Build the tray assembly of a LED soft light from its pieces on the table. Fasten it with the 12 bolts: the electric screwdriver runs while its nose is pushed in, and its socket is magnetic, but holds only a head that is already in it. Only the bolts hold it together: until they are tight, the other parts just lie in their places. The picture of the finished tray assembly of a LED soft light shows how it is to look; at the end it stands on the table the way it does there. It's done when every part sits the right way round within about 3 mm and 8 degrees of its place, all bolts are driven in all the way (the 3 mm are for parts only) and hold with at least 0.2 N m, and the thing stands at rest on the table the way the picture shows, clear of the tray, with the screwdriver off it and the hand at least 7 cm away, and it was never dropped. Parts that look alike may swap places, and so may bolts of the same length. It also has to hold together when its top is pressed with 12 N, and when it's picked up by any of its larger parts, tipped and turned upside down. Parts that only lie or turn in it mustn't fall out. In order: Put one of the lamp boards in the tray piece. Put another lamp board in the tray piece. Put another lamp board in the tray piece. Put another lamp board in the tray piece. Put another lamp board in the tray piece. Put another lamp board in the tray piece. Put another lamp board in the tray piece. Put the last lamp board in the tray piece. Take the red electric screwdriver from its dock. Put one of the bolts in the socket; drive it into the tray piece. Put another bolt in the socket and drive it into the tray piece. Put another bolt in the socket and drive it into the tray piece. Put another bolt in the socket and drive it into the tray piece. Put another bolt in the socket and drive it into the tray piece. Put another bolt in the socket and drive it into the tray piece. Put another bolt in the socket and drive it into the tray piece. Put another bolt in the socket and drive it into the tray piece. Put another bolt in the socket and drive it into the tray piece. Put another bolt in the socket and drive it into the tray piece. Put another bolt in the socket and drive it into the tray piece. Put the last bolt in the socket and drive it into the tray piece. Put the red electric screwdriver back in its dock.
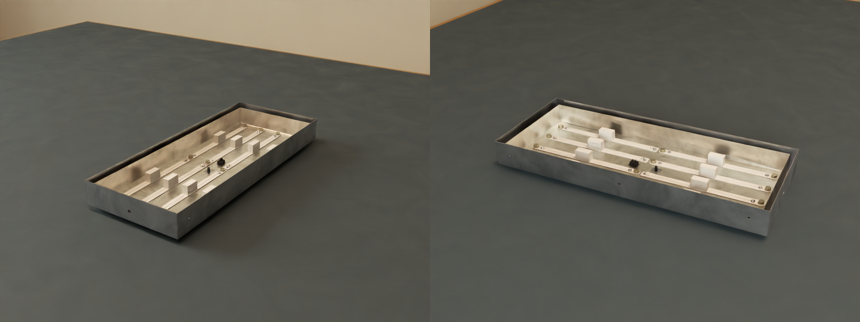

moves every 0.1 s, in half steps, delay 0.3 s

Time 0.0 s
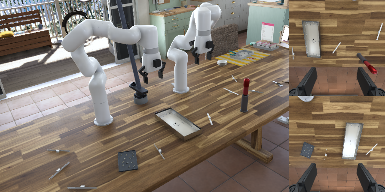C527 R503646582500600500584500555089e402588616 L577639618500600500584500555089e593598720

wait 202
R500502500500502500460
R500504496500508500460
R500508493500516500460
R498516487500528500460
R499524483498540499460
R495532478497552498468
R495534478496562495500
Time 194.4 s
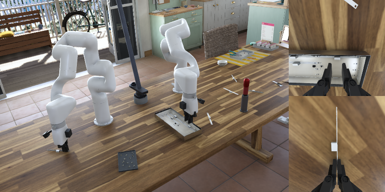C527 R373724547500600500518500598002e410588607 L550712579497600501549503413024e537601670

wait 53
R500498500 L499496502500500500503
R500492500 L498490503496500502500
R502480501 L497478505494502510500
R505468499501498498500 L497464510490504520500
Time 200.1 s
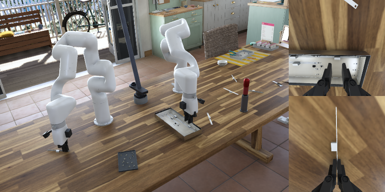C527 R373724547500600500518500598002e410588607 L550712579497600502549503413024e537600670

R513460494501494498500 L494448510486508531500
R530456490502488497500 L491436515482514541500
R549458485504480493500 L490428520480512541500
R568462480503472490500 L487420525480504537500
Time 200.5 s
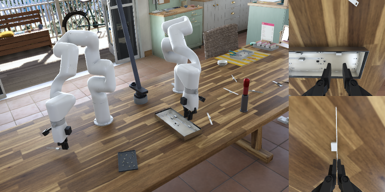C527 R375718546500600500516500599002e412587613 L548704580483598494546503411027e543595677

R583470475503468488500 L484422535482494529500
R591474473501464487500 L484424542488482521500
R597474470499462483500 L485430545492478514500
R595478473498462485500 L482440538494482510500
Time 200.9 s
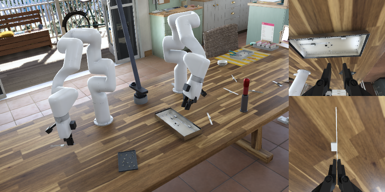C527 R388710542506600503497497600002e415587620 L546688586458589481543501410027e554589692

R598478477496460484500 L487454529495488509500
R597478486495462485500 L492470516496494507500
R598476491493462484500 L495484509
R596478499493462484500 L499494502
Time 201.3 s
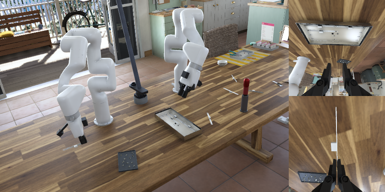C527 R409705537516599505468500595002e416587621 L543675594453583470554500416027e563587711

R599478510492464481500
R599476522492464481500
R601476530494462483500
R598478531493464484500
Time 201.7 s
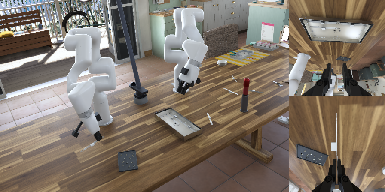C527 R431700536525597505444510582002e416587624 L542672595452582469555500417027e564587713

R600482532494464483500e501502517
R600484532495464481500
R603484531495466481500
R604484530495466481500
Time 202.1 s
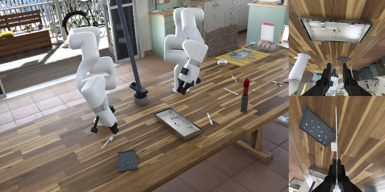C527 R453695543535593509425522562002e416587630 L542672595452582469555500417027e564587713

R600486532495464478500
R591486536495466478500
R587488545497466477500
R582488549496468476500
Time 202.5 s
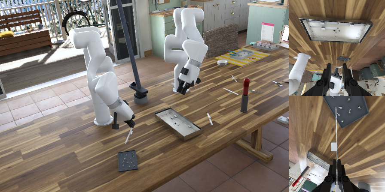C527 R475691550544588516415535539002e416587628 L542672595452582469555500417027e564587713

R574492556497468475500
R567492564497470475500
R565490570495470474500
R563490573495470474500
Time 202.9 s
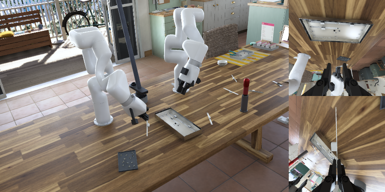C527 R491689559552582525415549519002e416587626 L542672595452582469555500417027e564587713

R563492573494470471500
R566494572494472471500
R565492570491476472500
R562490572490476470500
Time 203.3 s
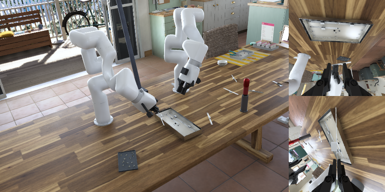C527 R507687577561570537426567495002e416587625 L542672595452582469555500417027e564587713

R553492567490480473500
R545494557490484478500
R534492541492488481500
R522494525494492487500
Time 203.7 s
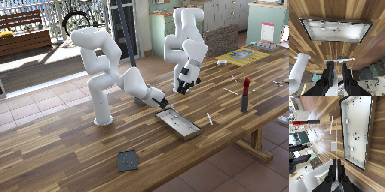C527 R521685592567559544444580478002e417587623 L542672595452582469555500417027e564587713

R512496514497496493500
R505498508
hold
hold
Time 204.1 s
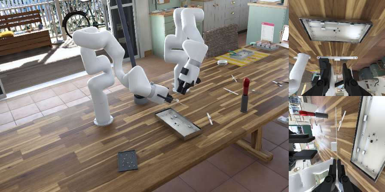C527 R526683599570555546454584470002e418587623 L542672595452582469555500417027e564587713

hold
hold
hold
hold
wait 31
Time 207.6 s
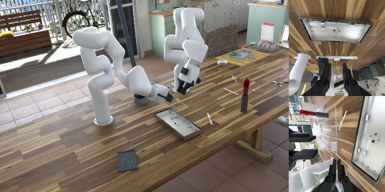C527 R526683599570555546454584470002e418587623 L542672595452582469555500417027e564587713

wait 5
L497502498499500502500
L493508496
L487518495
L481522489498498499500
L481524489
L483524490
L486520492499500502500
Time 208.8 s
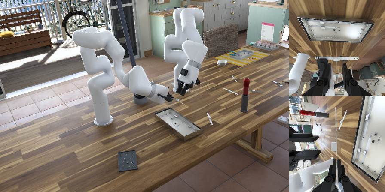C527 R526683599570555546454584470002e418587623 L540675594452582469555500417027e563587710

L488516493
L494510494
L495506497
hold
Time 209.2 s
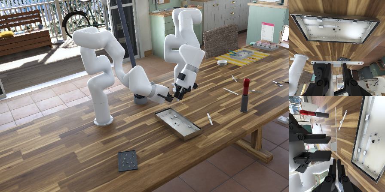C527 R526683599570555546454584470002e418587623 L536679592452582468555500417027e561587707

hold
hold
L500500500500500500482
hold
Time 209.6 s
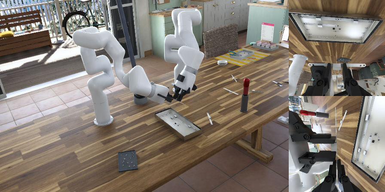C527 R526683599570555546454584470002e418587623 L536681591452581468555500417027e560587705

hold
hold
hold
hold
hold
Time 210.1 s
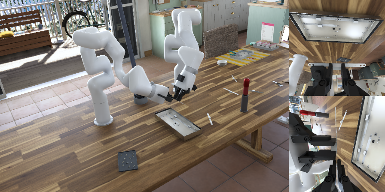C527 R526683599570555546454584470002e418587623 L535681591452581468555500417018e560587705

hold
hold
hold
hold
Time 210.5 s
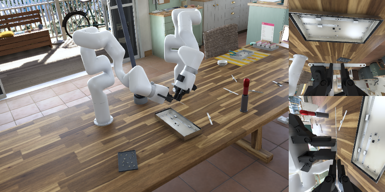C527 R526683599570555546454584470002e418587623 L536681591452581468555500417017e560587705

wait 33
R500500500500500500514
R500500500500500500510
hold
hold
R498498499
R493496496
R486492492 L502498501
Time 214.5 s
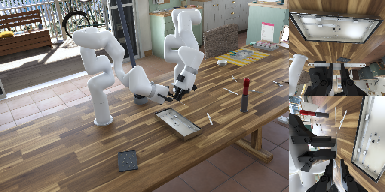C527 R526683599570555546454584470016e418587623 L536681591452581468555500417017e560587705

R478488487499500502500 L502494504
R469484477497500505500 L504492505498504496500
R462486463497500512500 L503492507495512492500
R452490452497498521511 L502494508491520488500
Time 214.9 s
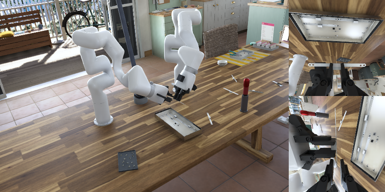C527 R525682598570555546454584470016e417587624 L536681591452581468555500417017e560587705

R444498438495498532500 L500498507488530481500
R441508432495500539500 L494508506487540476500
R436514429492500544500 L489514503484546472500
R434516428488500544500 L483520501486550468500
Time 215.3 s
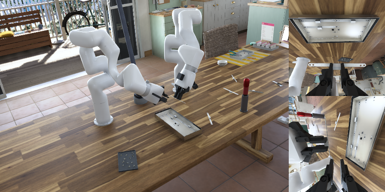C527 R515679589563564544444577468016e413587628 L536679593454583469545492411017e561587708

R432516427481498543500 L482522499487552467500
R429518432477496538500 L480520498489552468500
R426516432470494534500 L479522499491552469500
R424516440465494531500 L479518499492554470500
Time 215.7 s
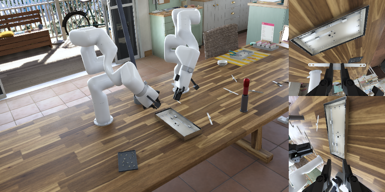C527 R501682574541583538424554464027e416587625 L534682593463589474508476403017e559587705

R421516445462492528500 L481522500497554470500
R427514451465490528500 L482522499498556473500
R439512458471492525500 L483522501497558475500
R456508469480496518500 L485520502497558477500
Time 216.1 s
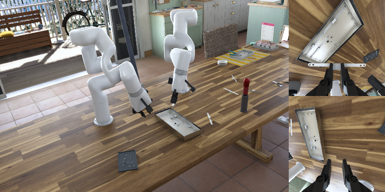C527 R485686560518596519416526452027e415587629 L530687593475595481463473411017e555587700

R469506477487498513500 L482520503499562478500
R485504486492498509500 L485522505500564481500
R494502494 L487520506499564486500
L488522509498568487500
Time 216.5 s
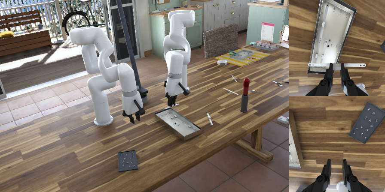C527 R473688552504600503416505446027e414588632 L526691593485598487429480432017e552588696

L489520510497568489500
L488520512499568490500
L488520512501570491500
L490520513500570493500e487502495
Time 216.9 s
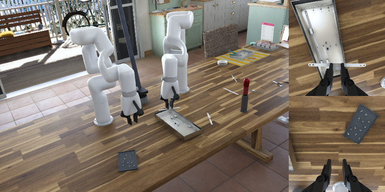C527 R471688550500600500416500445027e415588632 L523696595493599492402491482017e549589692

L490518513500570493500
L490520513500570493500
L488522512501570494500
L487526511502564492500
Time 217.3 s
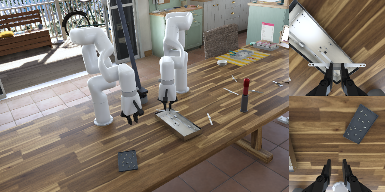C527 R471688550500600500416500445027e415588632 L521700597495600494404497528017e547590691

L488528509502554492500
L491530504503544495500
L495534504502530497500
L497528501502518497500
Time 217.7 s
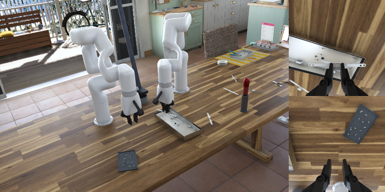C527 R471688550500600500416500445027e415588632 L518705600498600497430501572017e545590689

L497522501
L499512497500502500500
hold
hold
